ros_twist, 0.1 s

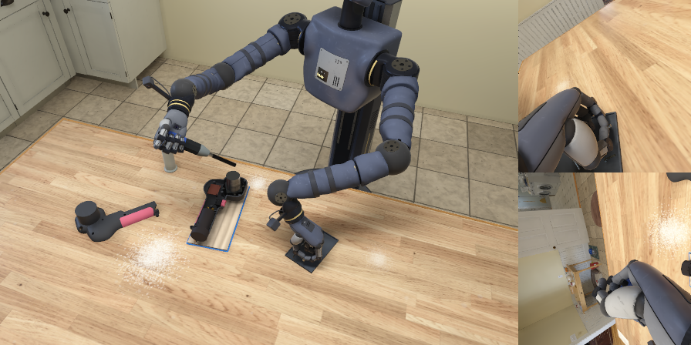R 795 26 366, 42 86 29, 66 -7 -75, 0, tips 35 65 102, 20 40 67, 5 37 69, -9 30 65, -22 29 64. L 604 346 23, 18 7 -98, 41 -91 1, 0, tips 17 -39 106, 19 -51 108, 7 -44 66, -10 -42 59, -22 -41 53. Base. Camera 1151 725 1016, -49 -52 -70, -73 69 0

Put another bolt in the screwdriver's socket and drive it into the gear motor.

right_twist: {linear: {x: 0.000, y: 0.000, z: 0.000}, angular: {x: 0.00, y: 0.00, z: 0.00}}
right_gripper: {position: 0.000}
right_thumb: {thumb_x: 0.000, thumb_y: 0.000, thumb_z: 0.000}
right_index: {index_x: 0.000, index_y: 0.000, index_z: 0.000}
right_middle: {middle_x: 0.000, middle_y: 0.000, middle_z: 0.000}
right_ring: {ring_x: 0.000, ring_y: 0.000, ring_z: 0.000}
right_little: {little_x: 0.000, little_y: 0.000, little_z: 0.000}
left_twist: {linear: {x: -0.001, y: -0.003, z: 0.003}, angular: {x: 0.00, y: 0.00, z: 0.00}}
left_gripper: {position: 0.000}
left_thumb: {thumb_x: -0.002, thumb_y: -0.010, thumb_z: -0.005}
left_index: {index_x: 0.000, index_y: 0.000, index_z: 0.000}
left_middle: {middle_x: 0.000, middle_y: 0.000, middle_z: 0.000}
left_ring: {ring_x: 0.001, ring_y: -0.002, ring_z: -0.012}
left_little: {little_x: 0.000, little_y: 0.000, little_z: 0.000}
cmd_vel: {linear: {x: 0.000, y: 0.000}, angular: {z: 0.00}}
